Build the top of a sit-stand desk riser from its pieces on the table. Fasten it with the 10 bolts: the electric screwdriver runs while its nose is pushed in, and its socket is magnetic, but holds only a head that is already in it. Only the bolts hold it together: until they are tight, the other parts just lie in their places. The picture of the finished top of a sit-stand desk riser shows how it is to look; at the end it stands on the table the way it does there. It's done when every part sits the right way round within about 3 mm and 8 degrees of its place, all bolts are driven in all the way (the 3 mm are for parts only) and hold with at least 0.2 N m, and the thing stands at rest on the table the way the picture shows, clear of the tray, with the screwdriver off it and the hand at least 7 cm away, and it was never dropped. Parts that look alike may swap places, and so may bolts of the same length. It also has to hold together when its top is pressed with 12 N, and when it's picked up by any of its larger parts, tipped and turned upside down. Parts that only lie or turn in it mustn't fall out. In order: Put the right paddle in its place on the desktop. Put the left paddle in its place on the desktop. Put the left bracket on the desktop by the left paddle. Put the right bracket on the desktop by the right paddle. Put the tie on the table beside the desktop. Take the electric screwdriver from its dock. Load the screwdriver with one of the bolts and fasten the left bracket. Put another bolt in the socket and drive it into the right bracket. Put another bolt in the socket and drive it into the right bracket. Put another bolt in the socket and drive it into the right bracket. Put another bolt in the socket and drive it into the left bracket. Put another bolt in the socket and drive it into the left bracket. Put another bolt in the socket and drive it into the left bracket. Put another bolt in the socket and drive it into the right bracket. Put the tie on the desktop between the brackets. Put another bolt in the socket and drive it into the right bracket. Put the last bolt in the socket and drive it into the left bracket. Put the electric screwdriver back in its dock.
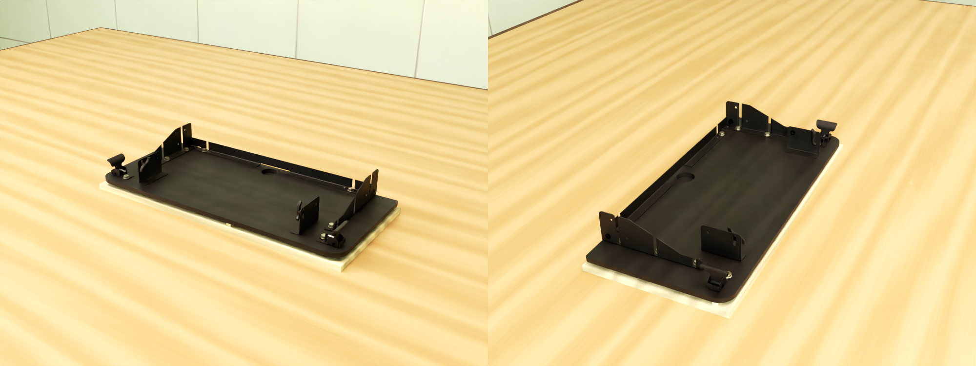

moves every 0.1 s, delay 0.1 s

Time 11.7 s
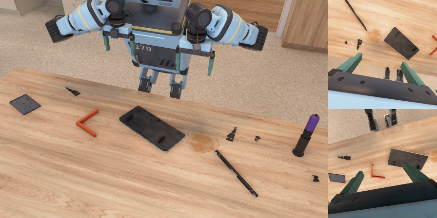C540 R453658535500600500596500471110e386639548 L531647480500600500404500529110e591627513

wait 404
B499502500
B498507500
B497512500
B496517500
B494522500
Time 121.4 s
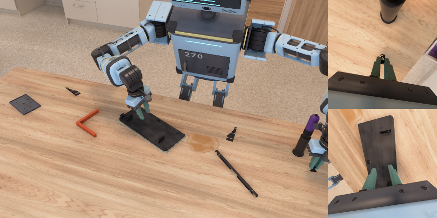C540 R485709488527596504444519420033e431675550 L649719428493600501599507488011e670644498

R552492495500493475500 L469470519502512511500e511498511
R552485492498494475500e517514491 L464468518500513512500
R553491496499494476500 L466476522500513512500e510501510
R552486495497494475500e520519493 L463473521499513514500
R552489496497495475500 L462478524500513514500e508503508
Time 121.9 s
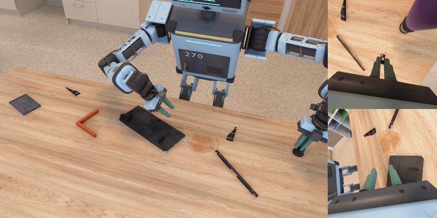C540 R514703485567574509468538413033e439683544 L631704438473596505590527466011e677641505

R550484493496496475500 L459476522498514515500
R548488494497496476500 L459483524497514515500
R544486494496497478500 L459482523496513516500
R535490497497498482500 L459484524496513516500
R524493498498498488500 L458486525495513516500
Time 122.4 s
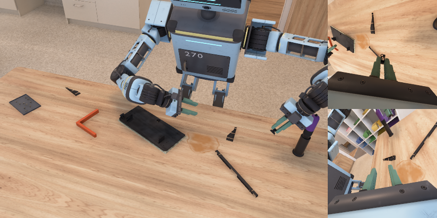C540 R540695482591539511493541409033e453695540 L609692451449586510568547443011e680643509

R511497499498499494500 L457489524494513517500e502502502
R503499500 L457491524493512517500
L457494524493511517500
L457497524492511518500
L457500524491510518500
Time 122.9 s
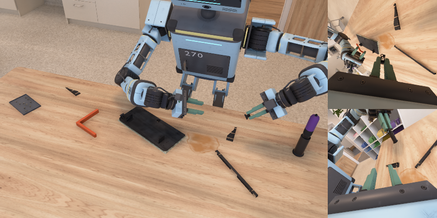C540 R544694481594532511498539408033e458699540 L585687464428568514536554424011e681645509

L457504525491509517500
R500500500 L457507526490509517500e492509490
L458510525490508517500
L462515521491506516500
L468520517492505514500
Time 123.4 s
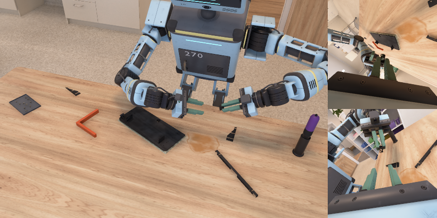C540 R544694481594532511498539408033e458699540 L562690478413545518505545411011e678650505

L477521512494503510500
L486517508496502506500
L494509504
hold
hold
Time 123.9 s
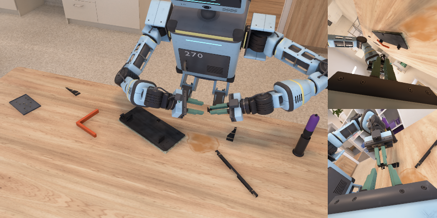C540 R544694481594532511498539408033e458699540 L553698483408535519495538408011e673660500

L500501500
hold
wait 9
R501500500
R505502501501501500500
R509504502
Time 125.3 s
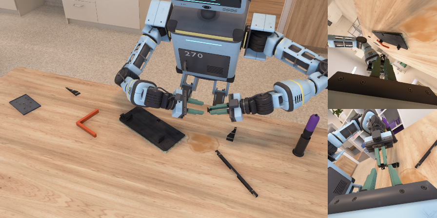C540 R545694481594532511497540408033e458699540 L553698483408535519495538408011e673660500

R509504502
R508503501
R506502500
R505502500
R504502501
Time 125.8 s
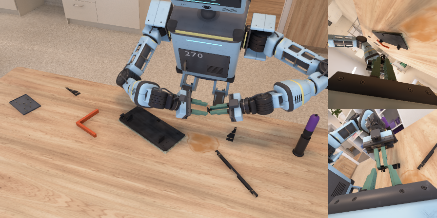C540 R549696482594532511497540408033e460700540 L553698483408535519495538408011e673660500

hold
R501500500
R501500500
hold
R500501500501501500490
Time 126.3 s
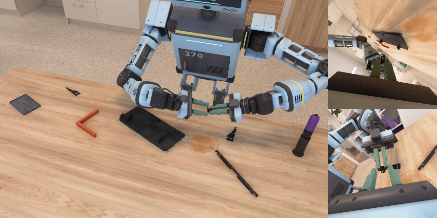C540 R550696482594532511497540408033e460700540 L553698483408535519495538408011e673660500

R500501500
R500500500500500500500
hold
hold
R500500500500500500490
hold
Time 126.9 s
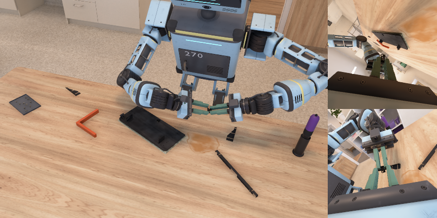C540 R550696482594532510496541409024e460700540 L553698483408535519496538408011e673660500

hold
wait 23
L500500500500500500514
L500500500500500500509
hold
hold
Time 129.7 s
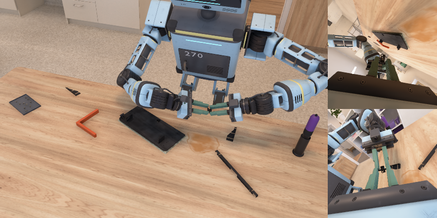C540 R550696482594532510496541409022e460700540 L553698483408535519495538408020e673660500

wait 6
L503499500
L509496499
L515494498499500499500
L518493498498500494500
L516494500497500487500
L510496504496500480500e498467497
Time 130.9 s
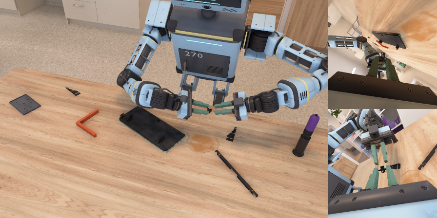C540 R550696482594532510496541409022e460701540 L559696482410539518497537407020e677657504

R497502499500500502500 L505498507495500475500
R491505495501501508500 L504498507495500473500
R484510490503502514500 L505498506495500473500
R476517486504503522500 L505497505495500474500
R470521484504505527500 L505496504495500477500
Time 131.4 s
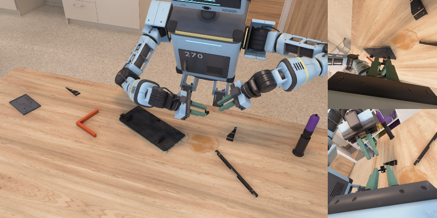C540 R547699480590542510490542410022e458697538 L563694485436575513511526404020e671638500

R465521482504506529500 L504497503496500483500
R464521481504507530500 L502498503498500489500e487492493
R464521481503507531500 L501499501
R464521480502508531500 L501500500500500499500
R464520480501509530500
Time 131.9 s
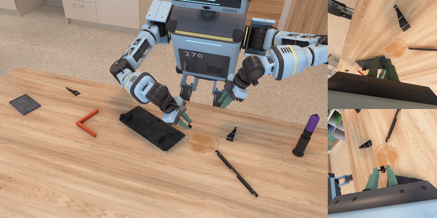C540 R528710470556582506459534416022e456680530 L564693487459591508518516403020e662629495

R464518481500509529500
R464517482500508528500
R469516485499507524500
R481515492499505515500
R491513497499502507500
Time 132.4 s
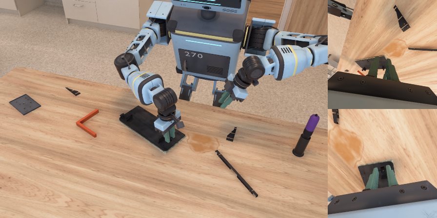C540 R509720460508600502435506425022e462669523 L565693487459591508518516403020e662629495

hold
R500502500
R501500500500500500500
hold
hold
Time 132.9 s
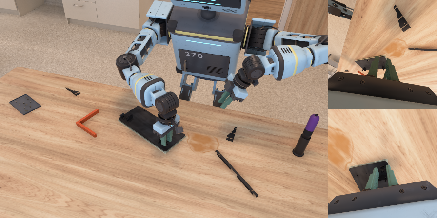C540 R507724459501600501433501426022e463670523 L565693487459591508517516403020e662629495

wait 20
R500501500
R500503500
R500506499
R499507499
R500506499501500500500
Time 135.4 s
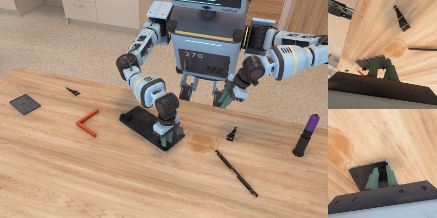C540 R507725459501600501433501426022e464670523 L565693487459591508517516403020e662629495

R500504500
R500503500
hold
hold
hold
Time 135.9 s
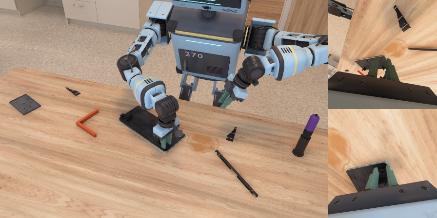C540 R506727459501600502433502426022e464671523 L565693487459591508517516403020e662629495

hold
hold
hold
hold
hold
hold
hold
hold
R500500500500500500515
R500500500500500500507
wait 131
R500500500500500500504 L500501500500500500504
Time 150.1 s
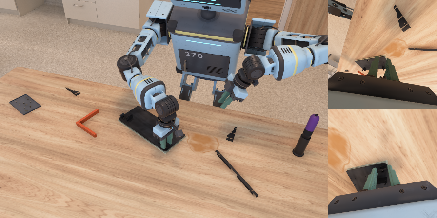C540 R506727459501600502433502426029e464671523 L565693487459591508517516403020e662629495

R500496500 L503506500498502498500
R500490500 L507513499497505496517
R500486500 L511520499496508494500
R500485500 L513525499495510493524
R500489499 L514525499495511492500
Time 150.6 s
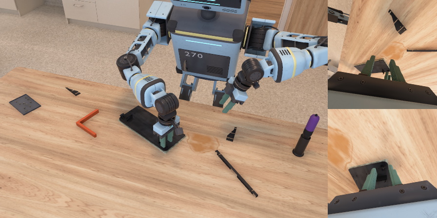C540 R506724459501600502433502426033e464670523 L567698486464593507511512401041e661630495

L514523498495510493528
L514523498495510493500e495501496
L514523499495510493527
L513523500496510492500
L514524500497511492512
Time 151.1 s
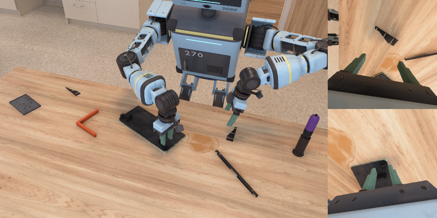C540 R506720459501600501433502426033e464667523 L575711485479598503492502400098e659632492

L515526499496513491500e494512494
L517530500496514489500
L515527500497512490500
L511519499498509493500e496513495
L507511500499505496500
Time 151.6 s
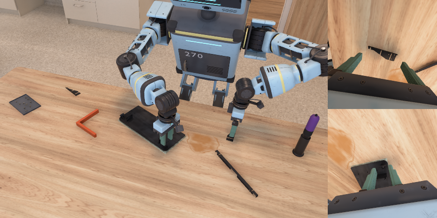C540 R506721459501600501433502426033e464668522 L583726485497600500469499405110e655638489

L503504499
hold
L499500500
hold
hold
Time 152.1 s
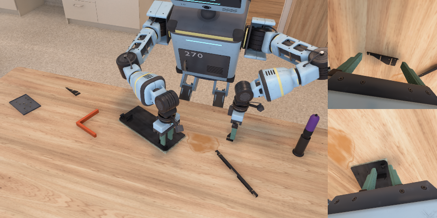C540 R506721459501600502433502426033e464668522 L585729485500600499465500406110e655641488

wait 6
L500502500
L501507500
L501511500
L500511500
L499509500
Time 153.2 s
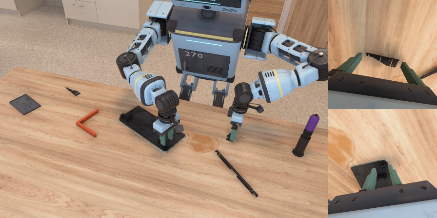C540 R506721459501600502433502426033e464668522 L585732485500600500465500406110e654642488

L500507500
L500504500
L500502500
L500502500
hold
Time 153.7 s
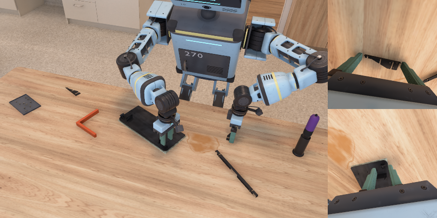C540 R506721459501600502433502426033e464668522 L585735485500600500465500406110e653644487

L500501500
hold
L500501499500500500481
hold
L500500500
hold
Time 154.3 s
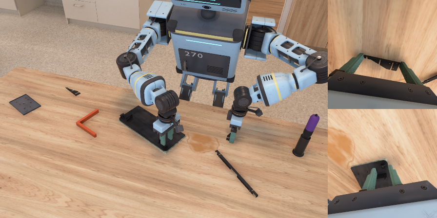C540 R506721459501600502433502426033e464668522 L585736485500600500465500406100e653645487

hold
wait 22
R501499501499499500500 L499498500
R506496504497494499500 L498491500501501501500
R513492508495488498496 L495483500503503503500
R521486514492480498500 L486479500510508508500
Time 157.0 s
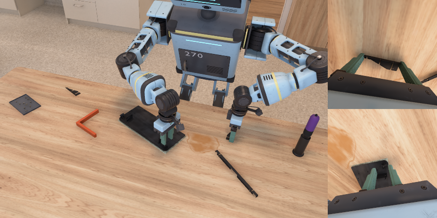C540 R508720459502600500436501423033e463668523 L585734485500600500464500407099e654644487

R527482519489474498495 L478478499516513512500
R530481520488472498500 L473477499518516515500
R531480520487472499495 L471476498518516518500
R531479519487472501500 L471476498518515519500
R531479519487472502497 L471476498517515520500
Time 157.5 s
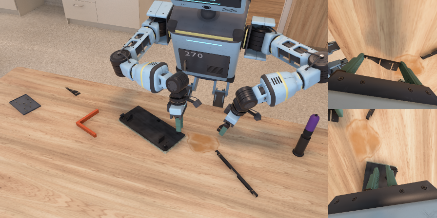C540 R522711469509598481477484404020e456666526 L573721485480593529442513420099e654645487

R531479519486472503500 L471475498516514522500
R531478520485473504500 L471474498516513523500
R531478520485474505500 L472474498514512523500e482517493
R529481518486476505500 L474475498513510521500
R523485514488482504500 L480481499510507517500
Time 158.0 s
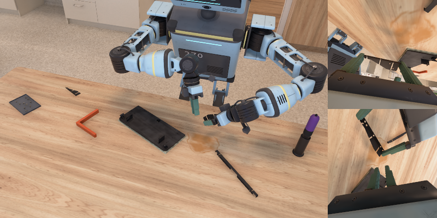C540 R539699480518591461529458414017e457661525 L557707483459566562419505442099e647655484

R515490510492488503500 L487489499507504512500
R507495505496494502500 L494494500503502506500
R502499501499498501500
L500500500500500500500
R500500500
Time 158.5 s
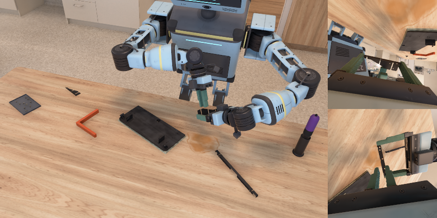C540 R546694485522586454548449428017e459658523 L551701483453551572415495448099e642660482

hold
hold
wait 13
R501504498
R502509496
R502510496501500499500
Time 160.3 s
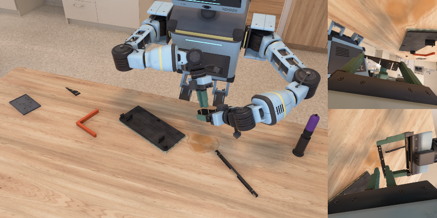C540 R546695484522586454548449428017e459658523 L551701483453551572415495448099e642660482

R502508497
R502506497
R502505498
R500503498
R500502498
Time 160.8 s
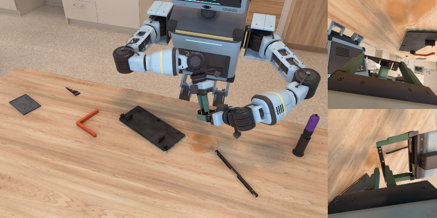C540 R548699482523586455547450428017e460661523 L551701483453551572415495448099e642660482

hold
R500501500
R500501500
hold
hold
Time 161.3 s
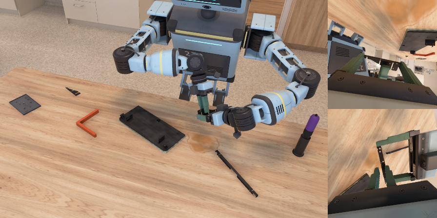C540 R548700482523586454547449428017e460661523 L551701483453551572415495448099e642660482

R500500499500500500483
hold
hold
hold
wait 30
L500500500500500500514
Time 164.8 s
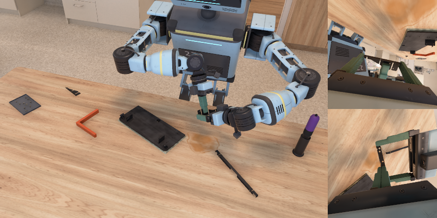C540 R547700482523586454547449428000e460661523 L551701483453550572415495448099e642660482

hold
hold
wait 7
L502498498
L505494492
L511491486498500499500
